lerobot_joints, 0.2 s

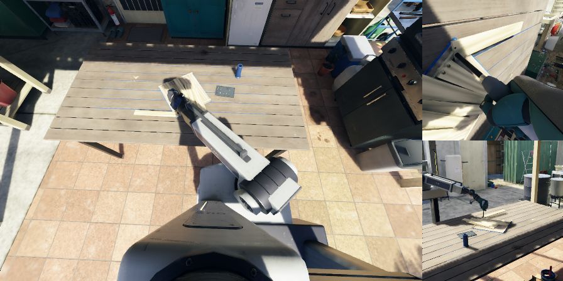R joints -41 74 80 -32 -25 -47, 618 401 127, 82 -28 -50, 13 94 -32, 0, tips 37 65 101, 19 31 75, 6 29 74, -8 26 69, -21 28 65. Torso joints 690. Base. Camera 2 174 884, 37 1 -93, 3 -100 0
{"j1.pos": -41.3, "j2.pos": 73.7, "j3.pos": 80.1, "j4.pos": -32.5, "j5.pos": -25.0, "j6.pos": -46.9, "grip.pos": 0, "thumb_x.pos": 37.0, "thumb_y.pos": 65.1, "thumb_z.pos": 101.4, "index_x.pos": 19.0, "index_y.pos": 31.2, "index_z.pos": 74.8, "middle_x.pos": 5.5, "middle_y.pos": 28.5, "middle_z.pos": 74.4, "ring_x.pos": -8.3, "ring_y.pos": 26.0, "ring_z.pos": 68.6, "little_x.pos": -21.1, "little_y.pos": 27.7, "little_z.pos": 65.3, "t1.pos": 690.3, "forward.pos": 0.0, "left.pos": 0.0, "turn_left.pos": 0.0}

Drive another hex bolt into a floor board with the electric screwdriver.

{"j1.pos": -39.0, "j2.pos": 73.8, "j3.pos": 89.4, "j4.pos": -20.8, "j5.pos": -25.4, "j6.pos": -55.5, "grip.pos": 0, "thumb_x.pos": 33.9, "thumb_y.pos": 70.8, "thumb_z.pos": 98.2, "index_x.pos": 20.0, "index_y.pos": 31.3, "index_z.pos": 61.4, "middle_x.pos": 5.6, "middle_y.pos": 28.2, "middle_z.pos": 72.1, "ring_x.pos": -8.2, "ring_y.pos": 28.8, "ring_z.pos": 53.9, "little_x.pos": -17.1, "little_y.pos": 29.7, "little_z.pos": 50.4, "t1.pos": 689.2, "forward.pos": -0.1, "left.pos": 0.0, "turn_left.pos": 0.0}
